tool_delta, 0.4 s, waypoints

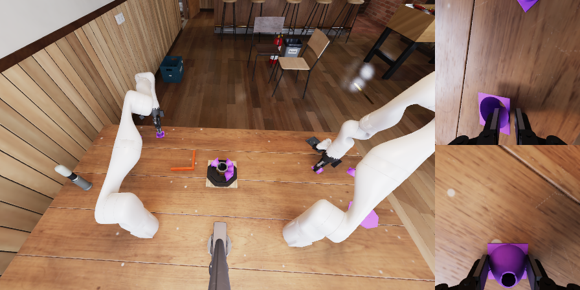R 581 796 466, 0 100 1, 86 0 51, 46. L -386 770 740, 10 90 -42, -21 43 88, 18. Camera 819, 0 79 62, 100 0 0

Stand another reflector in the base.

R500499502501500500494 L500500508500500500500
